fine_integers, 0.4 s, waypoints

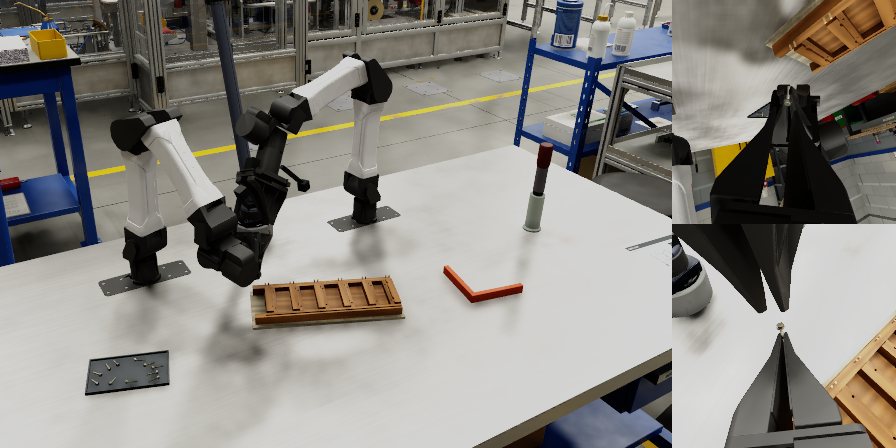R 212 -63 119, -34 82 -45, 82 50 29, 2. L 190 -45 146, 46 -51 -73, 89 26 38, 15. Camera 1417 -640 873, -75 47 -48, 52 85 2
21218,-6306,11855,-8952,-19793,-9142,165,18994,-4458,14580,15612,18159,-1179,1472

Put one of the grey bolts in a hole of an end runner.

21218,-6306,11855,-8952,-19793,-9142,0,19825,-4321,13356,15584,18134,-1187,1492
